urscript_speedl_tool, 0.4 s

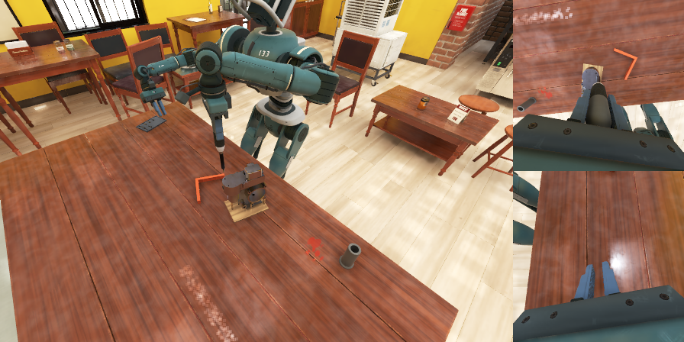R -489 623 1068, 36 84 -40, -62 -10 -78, 15. L -114 398 575, -1 100 0, -37 0 93, 30. Base. Camera 766, 0 70 72, 100 -1 0

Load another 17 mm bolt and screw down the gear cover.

speedl(in_tool([-0.232, 0.016, -0.028, 0.12, -0.58, -0.13]), a=5) # right
rq_move(229) # right
speedl(in_tool([0.000, -0.017, 0.035, 0.00, 0.00, 0.00]), a=5) # left
rq_move(254) # left
set_base([0.000, 0.000, 0.000])
